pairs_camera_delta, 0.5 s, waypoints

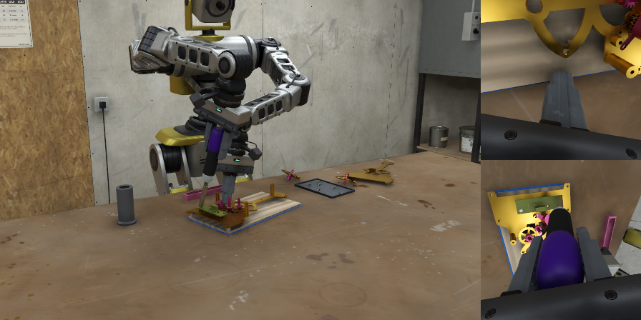R -58 -23 1151, -23 87 45, -78 -43 44, 34. L -36 102 1310, -14 99 9, -87 -8 -49, 0. Base. Camera 450, -1 -97 -25

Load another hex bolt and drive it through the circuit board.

R: position x=+5 y=+3 z=+2 rotation rx=-0.5 ry=-0.6 rz=+2.3 grip=-34 | L: position x=+2 y=+18 z=+7 rotation rx=+0.8 ry=-0.1 rz=-0.2 | base forward=+0 left=+0 turn_left=+0.0
